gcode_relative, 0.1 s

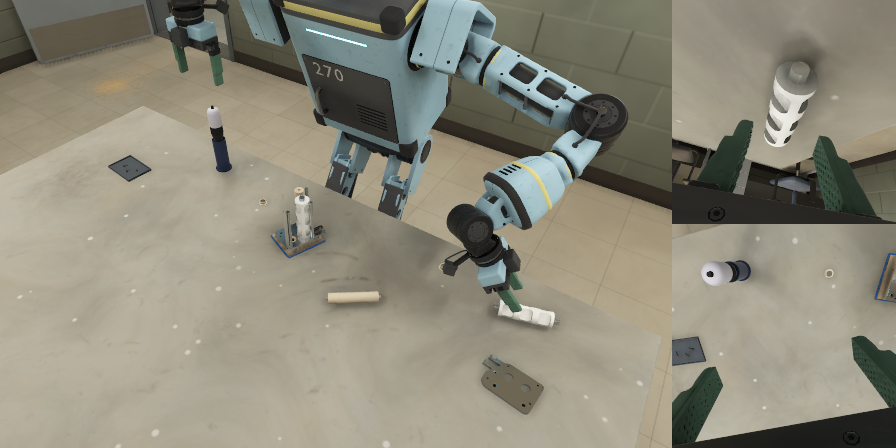R 358 -243 361, 0 0 -100, 0 100 0, 110. L 302 576 67, -18 58 -79, -95 -30 0, 52. Base. Camera 1040 637 853, -60 -43 -67, -58 81 0

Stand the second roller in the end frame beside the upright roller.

T2 G91 G1 X-0.4 Y0.7 Z-5.2 A1.8 B0.5 C0.1 S52.1
